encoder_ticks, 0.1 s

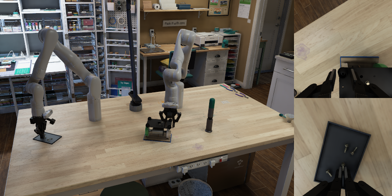R joints -72 38 -8 116 10 26 121, 218 -689 28, 0 0 -100, 91 -42 0, 3. L joints 22 41 -17 83 13 57 -13, 514 48 126, 1 0 -100, -48 -88 0, 35. Camera 1773 -578 891, -86 33 -39, 35 94 1
1231,2481,1961,3370,2165,2349,3429,3,2301,2519,1858,2993,2199,2698,1898,35

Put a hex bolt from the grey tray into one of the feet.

1230,2471,1958,3371,2163,2357,3429,2,2301,2514,1857,2989,2197,2707,1899,35
